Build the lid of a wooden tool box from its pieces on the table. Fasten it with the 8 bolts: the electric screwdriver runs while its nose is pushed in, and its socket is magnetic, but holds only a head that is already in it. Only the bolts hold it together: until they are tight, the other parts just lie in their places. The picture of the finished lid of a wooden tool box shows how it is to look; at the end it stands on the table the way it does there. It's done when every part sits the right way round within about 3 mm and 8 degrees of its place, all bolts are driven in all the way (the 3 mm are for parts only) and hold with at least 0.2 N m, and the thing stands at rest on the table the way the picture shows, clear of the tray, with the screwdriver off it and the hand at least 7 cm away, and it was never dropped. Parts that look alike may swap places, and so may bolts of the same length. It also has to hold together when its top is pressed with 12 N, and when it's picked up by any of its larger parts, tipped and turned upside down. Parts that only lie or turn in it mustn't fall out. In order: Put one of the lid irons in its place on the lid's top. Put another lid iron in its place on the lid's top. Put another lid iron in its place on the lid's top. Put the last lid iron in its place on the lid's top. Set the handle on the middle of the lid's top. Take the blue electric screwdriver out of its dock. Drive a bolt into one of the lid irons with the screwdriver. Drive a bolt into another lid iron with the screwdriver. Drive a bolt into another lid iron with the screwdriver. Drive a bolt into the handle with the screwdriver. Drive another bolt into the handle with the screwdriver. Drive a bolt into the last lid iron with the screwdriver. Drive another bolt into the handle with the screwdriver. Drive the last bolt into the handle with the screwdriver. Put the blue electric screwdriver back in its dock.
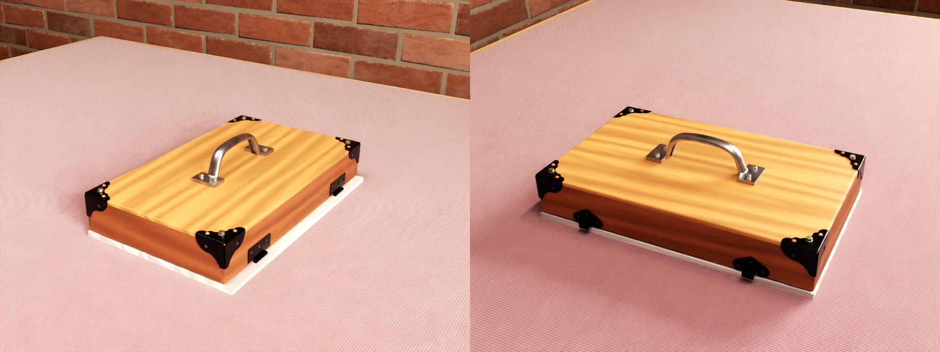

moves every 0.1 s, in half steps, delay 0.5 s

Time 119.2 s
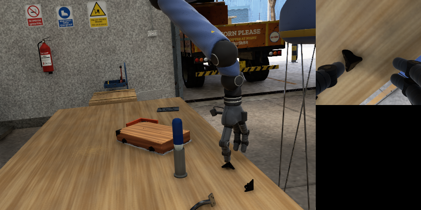C513 R560604484500600500564500577079t500449676i515550678m485550678e510454556

Ri500497498m500497498
Rt500500498i500499498m500499498
Ri500499498m500499498
R499498496500498500500t500500498i500500498m500500498
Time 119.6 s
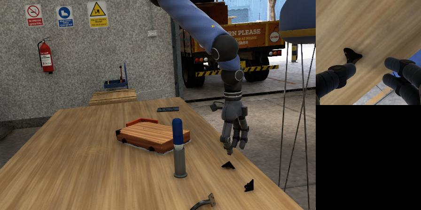C513 R560600484500600500564500577039t500471673i515533676m485533676e509451556

R491502488500492500500t500500498i500500498m500500498
R482508477500486500500t500500498i500500498
R477520470500480500500t500500498i500500498m500500498
R475528471500478500500
R483526481500482500500t500500498i500500498e504522493
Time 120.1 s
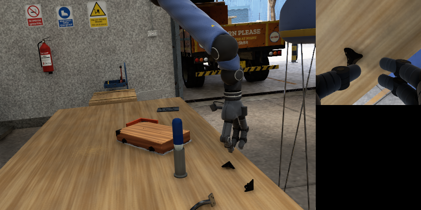C513 R560600484500600500564500577028t500476669i515527673m485527673e509450556

R493516489499490502500m500500499
R501508496499496502500m500500499e502518508
hold
Rt500500499i500500499m500500499
